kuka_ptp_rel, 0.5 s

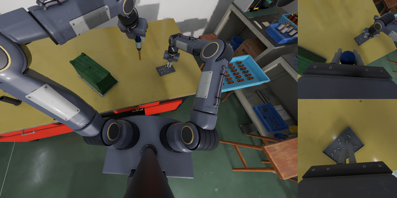R joints 0 64 14 59 -36 65 -142, 624 -137 814, 0 0 -100, -25 -97 0, 8. L joints 0 19 38 89 -41 64 29, 510 78 1125, 46 -12 -88, -26 -97 0, 36. Torso joints 480. Base. Camera 32 3 1470, 39 2 -92, 5 -100 0

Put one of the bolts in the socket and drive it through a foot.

R: PTP_REL {A1 0.57, A2 2.19, A3 -0.38, A4 -0.73, A5 -0.49, A6 -1.68, A7 -0.63}
R: GRIP(8.8)
L: GRIP(0.2)
